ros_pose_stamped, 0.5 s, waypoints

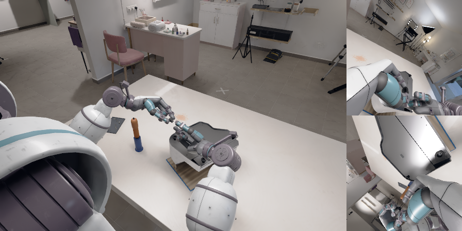R 537 -84 308, 9 93 35, 17 33 -93, 13, tips 21 35 153, 23 82 155, 9 54 90. L 544 -29 329, -8 -93 -36, -98 1 21, 8, tips 21 -39 153, 23 -78 155, 9 -55 81. Base. Camera 16 -441 884, 63 46 -63, 58 -81 -1
right_pose: {position: {x: 0.5368, y: -0.0842, z: 0.3081}, orientation: {x: -0.569, y: -0.010, z: -0.095, w: 0.816}}
right_gripper: {position: 0.0128}
right_thumb: {thumb_x: 0.0209, thumb_y: 0.0345, thumb_z: 0.1534}
right_index: {index_x: 0.0230, index_y: 0.0818, index_z: 0.1551}
right_middle: {middle_x: 0.0086, middle_y: 0.0536, middle_z: 0.0904}
left_pose: {position: {x: 0.5437, y: -0.0288, z: 0.3288}, orientation: {x: 0.623, y: -0.543, z: 0.330, w: 0.457}}
left_gripper: {position: 0.0076}
left_thumb: {thumb_x: 0.0214, thumb_y: -0.0386, thumb_z: 0.1533}
left_index: {index_x: 0.0235, index_y: -0.0777, index_z: 0.1545}
left_middle: {middle_x: 0.0091, middle_y: -0.0555, middle_z: 0.0807}
base: {forward: 0.0000, left: 0.0000, turn_left: 0.000}

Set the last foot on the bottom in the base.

right_pose: {position: {x: 0.5355, y: -0.1081, z: 0.2997}, orientation: {x: -0.569, y: -0.011, z: -0.095, w: 0.817}}
right_gripper: {position: 0.0133}
right_thumb: {thumb_x: 0.0210, thumb_y: 0.0347, thumb_z: 0.1534}
right_index: {index_x: 0.0230, index_y: 0.0809, index_z: 0.1551}
right_middle: {middle_x: 0.0086, middle_y: 0.0545, middle_z: 0.0930}
left_pose: {position: {x: 0.5759, y: -0.0389, z: 0.3174}, orientation: {x: 0.662, y: -0.566, z: 0.292, w: 0.394}}
left_gripper: {position: 0.0000}
left_thumb: {thumb_x: 0.0222, thumb_y: -0.0441, thumb_z: 0.1519}
left_index: {index_x: 0.0246, index_y: -0.0727, index_z: 0.1535}
left_middle: {middle_x: 0.0091, middle_y: -0.0555, middle_z: 0.0806}
base: {forward: 0.0000, left: -0.0001, turn_left: 0.000}
